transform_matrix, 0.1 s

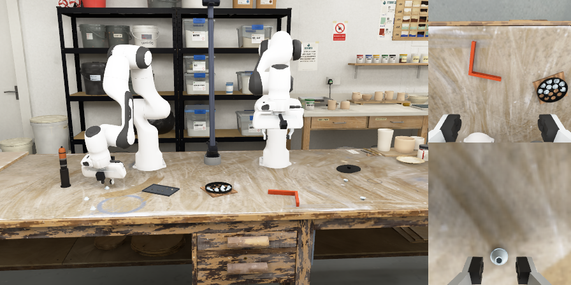R 380 -523 36, -33 7 -94, 21 98 0, 34. L 605 231 294, 0 0 -100, 0 -100 0, 80. Camera 2013 -113 618, -97 6 -24, 6 100 0
right matrix: -0.921 0.207 -0.331 0.380 0.195 0.978 0.071 -0.523 0.338 0.001 -0.941 0.036; gripper: 0.034
left matrix: 1.000 -0.003 0.002 0.605 -0.003 -1.000 0.001 0.231 0.002 -0.001 -1.000 0.294; gripper: 0.080

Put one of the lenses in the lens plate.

right matrix: -0.921 0.207 -0.331 0.380 0.195 0.978 0.071 -0.523 0.338 0.001 -0.941 0.034
